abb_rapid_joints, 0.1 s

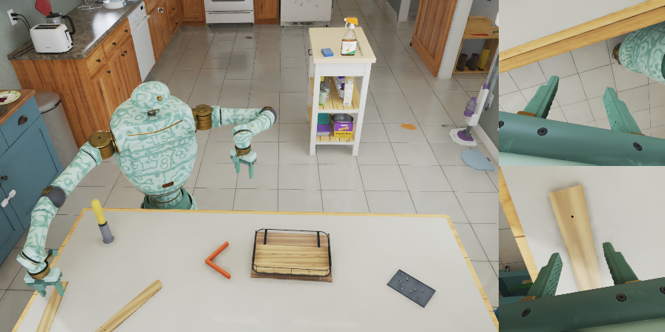R joints 85 55 -65 42 110 -107 44, 572 -578 47, -1 0 -100, 41 91 0, 57. L joints 99 68 -71 125 142 -129 -138, 429 301 182, 0 0 -100, -87 -49 -1, 62. Torso joints 212. Base. Camera 1740 -281 1305, -72 34 -60, 45 89 -4
T_ROB_R: MoveAbsJ [84.9,54.6,-65.3,42.4,110.1,-107.1,44.2], vmax, fine, tool0;
T_ROB_R: g_MoveTo 57.1;
T_ROB_L: MoveAbsJ [98.6,67.8,-71.0,124.5,142.0,-128.7,-137.7], vmax, fine, tool0;
T_ROB_L: g_MoveTo 62.2;
Set_torso [211.5];
Set_base [0.0,0.0,0.0];

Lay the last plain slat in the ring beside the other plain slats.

T_ROB_R: MoveAbsJ [82.5,53.1,-64.9,39.6,108.0,-102.9,40.9], vmax, fine, tool0;
Set_base [0.0,-0.2,0.0];
